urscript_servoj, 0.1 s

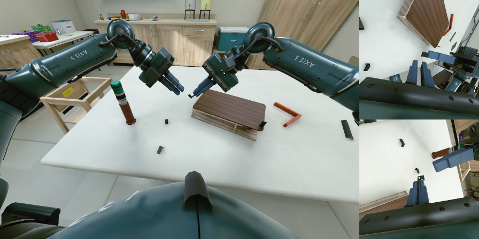R joints 89 34 -74 93 -70 71 -108, 484 -16 202, 1 64 -77, 22 74 63, 1. L joints 88 42 -72 99 -64 69 55, 468 49 217, 0 -71 -70, -1 -70 71, 9. Torso joints 262. Base. Head 6 45. Camera 110 9 432, 70 7 -71, 10 -99 0
servoj([1.5562, 0.5975, -1.2861, 1.6306, -1.2184, 1.2396, -1.8896]) # right
rq_move(252) # right
servoj([1.5396, 0.7403, -1.2567, 1.7217, -1.1134, 1.2037, 0.9568]) # left
rq_move(233) # left
set_torso([0.262])
set_base([0.000, 0.000, 0.0000])
set_head([0.1044, 0.7844])

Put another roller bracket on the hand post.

servoj([1.6091, 0.5420, -1.3455, 1.5488, -1.2343, 1.2977, -1.6723]) # right
rq_move(249) # right
servoj([1.5559, 0.7616, -1.2393, 1.7126, -1.0872, 1.2395, 0.9455]) # left
set_base([0.000, 0.000, -0.0001])
set_head([0.1073, 0.7872])
